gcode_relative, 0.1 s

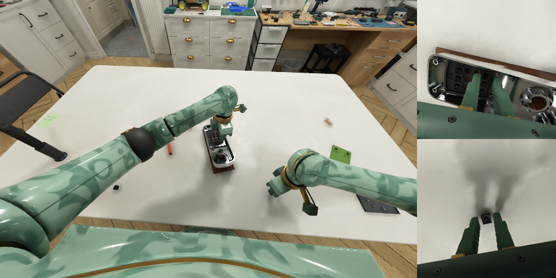R 311 -230 785, 0 0 -100, -46 89 0, 23. L 516 -23 813, 0 0 -100, -96 -29 0, 20. Base. Camera 158 5 1311, 57 4 -82, 7 -100 0

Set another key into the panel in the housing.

T1 G91 G1 X-0.3 Y-0.1 Z-1.3
